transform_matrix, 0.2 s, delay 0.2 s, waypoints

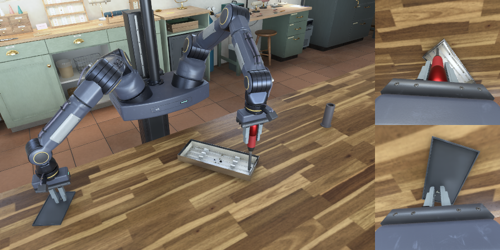R 383 -558 19, -6 1 -100, -14 -99 0, 14. L 609 114 168, -4 1 -100, -16 -99 0, 35. Base. Camera 1233 -435 742, -76 37 -53, 46 89 -6
right matrix: 0.989 -0.137 -0.059 0.383 -0.137 -0.991 0.010 -0.558 -0.059 -0.002 -0.998 0.019; gripper: 0.014
left matrix: 0.986 -0.161 -0.042 0.609 -0.160 -0.987 0.007 0.114 -0.042 0.000 -0.999 0.168; gripper: 0.035
base: 0.000 0.000 0.000

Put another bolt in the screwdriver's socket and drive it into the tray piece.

right matrix: 0.988 -0.146 -0.057 0.383 -0.145 -0.989 0.009 -0.557 -0.058 -0.001 -0.998 0.015
left matrix: 0.986 -0.160 -0.042 0.609 -0.160 -0.987 0.008 0.114 -0.043 -0.001 -0.999 0.164; gripper: 0.025
base: 0.000 -0.001 0.000
